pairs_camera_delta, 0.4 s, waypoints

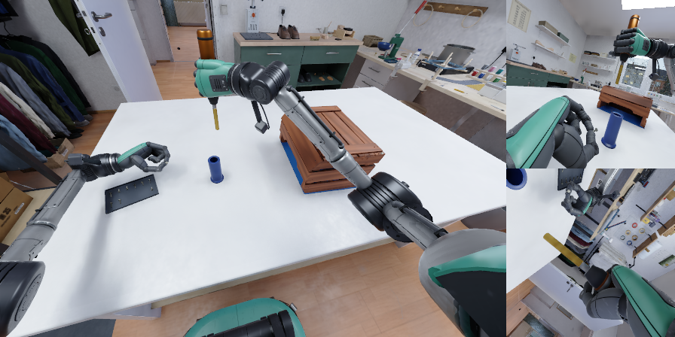R -114 -246 458, -24 -63 73, -96 26 -9, 0, tips 35 64 102, 20 38 67, 6 36 67, -9 33 63, -22 31 60. L -269 -16 541, 88 42 22, -36 90 -26, 0, tips 18 -39 106, 20 -52 108, 6 -44 65, -10 -43 57, -21 -41 52. Base. Head -14 37. Camera 1244, 4 -67 -74

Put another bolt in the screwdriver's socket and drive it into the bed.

R: position x=-97 y=+17 z=-2 rotation rx=-0.2 ry=-0.2 rz=+0.0 thumb thumb_x=-1 thumb_y=+1 thumb_z=+0 index index_x=+0 index_y=+8 index_z=-12 middle middle_x=+0 middle_y=+10 middle_z=-8 ring ring_x=-2 ring_y=+11 ring_z=-9 little little_x=+0 little_y=+8 little_z=-13 | L: position x=-1 y=-21 z=-8 rotation rx=-8.4 ry=+0.7 rz=-22.1 grip=+1 thumb thumb_x=+1 thumb_y=-4 thumb_z=-2 index index_x=+0 index_y=+3 index_z=-2 middle middle_x=+0 middle_y=+1 middle_z=+0 ring ring_x=+0 ring_y=+0 ring_z=+0 little little_x=+1 little_y=+0 little_z=+0 | base forward=+0 left=+0 turn_left=+0.0
